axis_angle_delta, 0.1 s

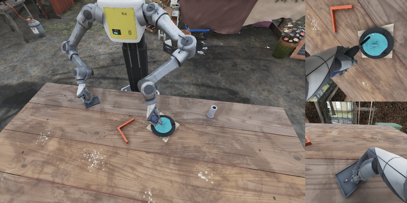R 542 -211 19, 12 51 -85, 96 -29 -3, 0, tips 19 44 123, 19 56 124, 7 49 68, -11 47 60. L 738 394 171, 25 82 -52, -31 57 76, 0, tips 25 -80 122, 25 -84 102, 6 -54 85, -13 -44 81. Base. Camera 1152 409 870, -62 -12 -78, -16 99 -2

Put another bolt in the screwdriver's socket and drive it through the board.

right position: 0.0 0.0 0.5; rotation: 0.73 0.39 0.56 0.1; thumb: 0.1 0.6 -0.2; index: 0.1 -0.6 -0.3; middle: 0.0 -0.1 0.0; ring: 0.0 0.0 0.0
left position: 0.0 0.0 0.0; rotation: -0.98 0.18 -0.02 0.3; thumb: 0.4 -1.6 -1.3; index: 0.0 0.6 -0.1; middle: 0.0 0.1 -0.4; ring: 0.0 0.0 -0.5
base: 0.0 0.0 0.0
